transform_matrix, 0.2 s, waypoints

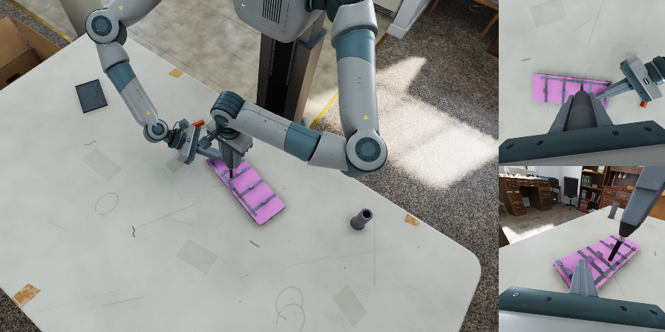R 462 111 32, -44 75 -49, 86 50 1, 0. L 508 175 154, -1 0 -100, 0 -100 0, 37. Base. Camera 890 502 1056, -39 -26 -88, -60 80 3
right matrix: -0.252 0.864 -0.436 0.462 0.421 0.504 0.754 0.111 0.871 0.006 -0.491 0.032; gripper: 0.000
left matrix: 1.000 -0.004 -0.007 0.508 -0.004 -1.000 -0.001 0.175 -0.007 0.001 -1.000 0.154; gripper: 0.037
base: 0.000 0.000 0.000

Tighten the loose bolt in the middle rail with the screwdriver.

right matrix: -0.254 0.864 -0.435 0.461 0.431 0.504 0.748 0.111 0.866 0.002 -0.501 0.028
left matrix: 1.000 -0.008 -0.006 0.457 -0.008 -1.000 0.003 0.188 -0.006 -0.003 -1.000 0.160; gripper: 0.000
base: 0.000 0.000 -0.001
